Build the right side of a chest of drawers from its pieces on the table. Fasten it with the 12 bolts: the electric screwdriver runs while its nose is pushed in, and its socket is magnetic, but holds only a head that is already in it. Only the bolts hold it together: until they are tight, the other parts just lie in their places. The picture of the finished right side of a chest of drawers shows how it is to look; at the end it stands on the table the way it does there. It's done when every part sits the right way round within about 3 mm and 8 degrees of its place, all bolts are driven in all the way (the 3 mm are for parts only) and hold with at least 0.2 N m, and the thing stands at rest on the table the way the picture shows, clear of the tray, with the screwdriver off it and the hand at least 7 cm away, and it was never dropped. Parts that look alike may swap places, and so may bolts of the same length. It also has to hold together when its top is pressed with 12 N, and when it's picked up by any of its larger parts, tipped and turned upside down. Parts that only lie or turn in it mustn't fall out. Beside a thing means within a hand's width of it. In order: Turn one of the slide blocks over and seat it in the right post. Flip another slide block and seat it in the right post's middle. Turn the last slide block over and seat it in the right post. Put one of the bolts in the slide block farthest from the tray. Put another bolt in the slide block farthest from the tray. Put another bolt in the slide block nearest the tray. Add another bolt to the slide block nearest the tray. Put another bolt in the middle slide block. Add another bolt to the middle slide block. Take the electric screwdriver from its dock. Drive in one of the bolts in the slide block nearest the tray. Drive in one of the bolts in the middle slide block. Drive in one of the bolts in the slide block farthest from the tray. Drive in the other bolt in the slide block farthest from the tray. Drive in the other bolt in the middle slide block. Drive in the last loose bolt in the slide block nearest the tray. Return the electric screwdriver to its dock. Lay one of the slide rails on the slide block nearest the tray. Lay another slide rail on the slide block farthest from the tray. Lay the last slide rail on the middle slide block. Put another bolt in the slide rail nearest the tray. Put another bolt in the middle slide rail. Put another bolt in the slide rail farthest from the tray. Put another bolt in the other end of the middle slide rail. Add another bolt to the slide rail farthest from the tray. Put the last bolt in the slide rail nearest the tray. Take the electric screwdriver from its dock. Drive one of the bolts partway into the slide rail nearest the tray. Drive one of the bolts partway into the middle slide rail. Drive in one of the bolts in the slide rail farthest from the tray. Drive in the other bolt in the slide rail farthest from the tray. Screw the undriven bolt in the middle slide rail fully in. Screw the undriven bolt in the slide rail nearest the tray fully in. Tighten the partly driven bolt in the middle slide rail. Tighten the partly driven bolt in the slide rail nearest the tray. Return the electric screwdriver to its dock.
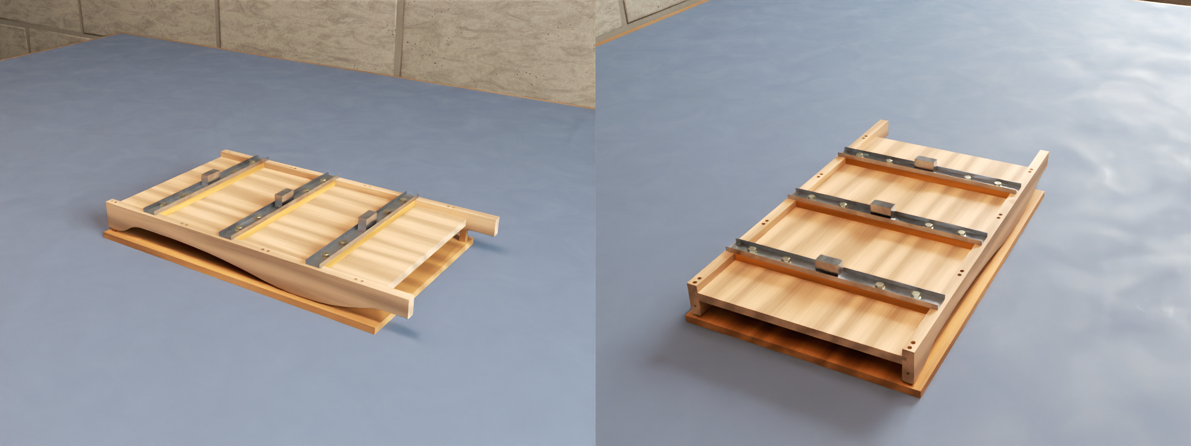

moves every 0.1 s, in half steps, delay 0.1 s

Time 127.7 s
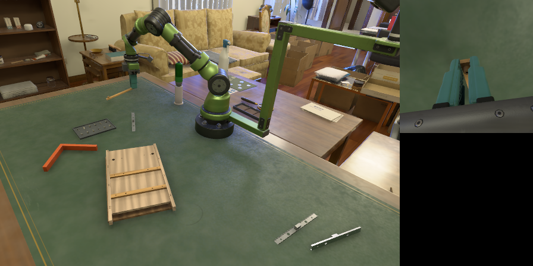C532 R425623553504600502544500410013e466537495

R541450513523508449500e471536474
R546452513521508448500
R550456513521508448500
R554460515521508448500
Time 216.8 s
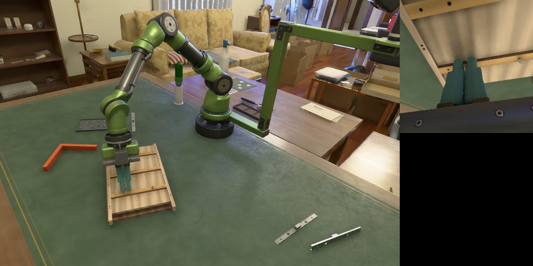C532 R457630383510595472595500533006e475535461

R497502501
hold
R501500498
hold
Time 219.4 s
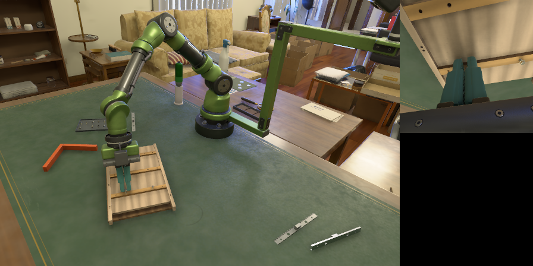C532 R457631383510595471595500533006e475536461

hold
R500496500
R500490500
R494482510503500502500
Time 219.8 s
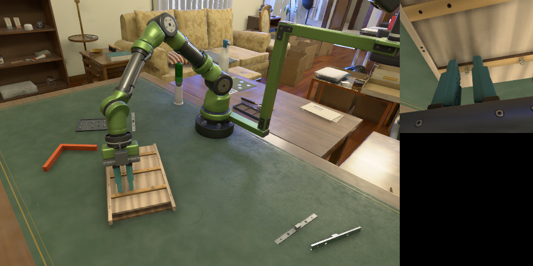C532 R457631383510595472595500533020e475536461

R487474527508500502500
R475474555518502506500
R461480582529504510503
R455486596537504512500
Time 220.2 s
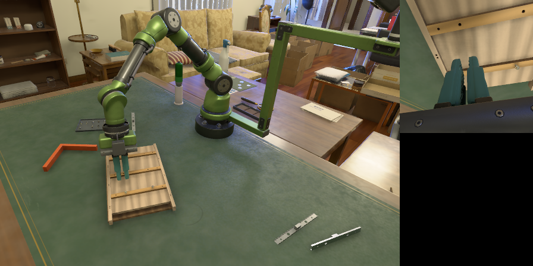C532 R453626392506598481595500532010e478532463

R453492604541504513500
R452496606542504511500
R452500606542506511500
R453502607543504514500
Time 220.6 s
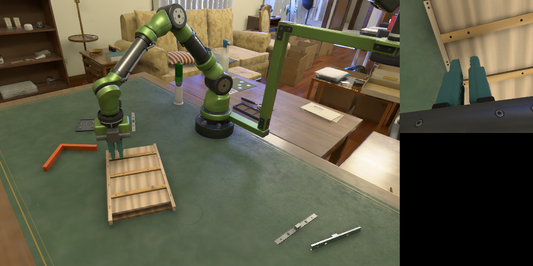C532 R442624414497599511596500528013e482528464

R452506609544504512500
R453506607544506512500e487514490
R452508606544506512500
R452510606542504511500
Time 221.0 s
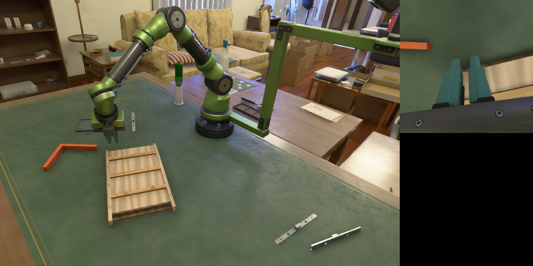C532 R432625438489590542597500524013e481529462

R452510602543504509500
R455510601543504509500
R455512601543504509500
R457516597542504508500
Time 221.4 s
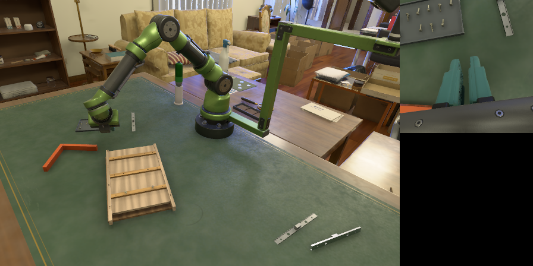C532 R422628461486571569598500521013e477535458

R458516591537504508500
R467514571528504507500
R479512548516502505500
R489506523506500501500
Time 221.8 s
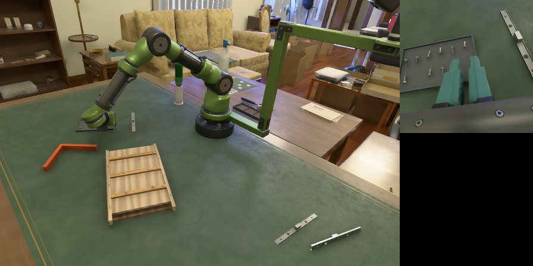C532 R414631478485552584598500518013e471544454

R495502509
hold
hold
hold
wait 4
